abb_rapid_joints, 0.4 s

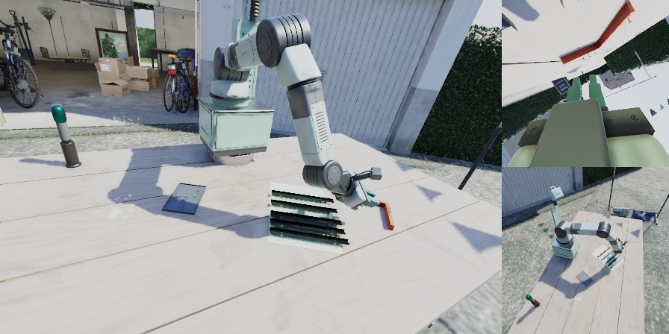R joints 5 71 16 88 81 48 50, 541 222 91, 14 88 -45, -88 32 36, 16. Camera 861 -373 451, -77 43 -47, 43 90 11
MoveAbsJ [4.9,70.5,15.9,88.4,81.5,48.1,49.7], vmax, fine, tool0;
g_MoveTo 16.5;

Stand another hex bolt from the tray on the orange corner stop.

MoveAbsJ [6.8,60.8,6.7,98.8,77.2,47.0,68.2], vmax, fine, tool0;
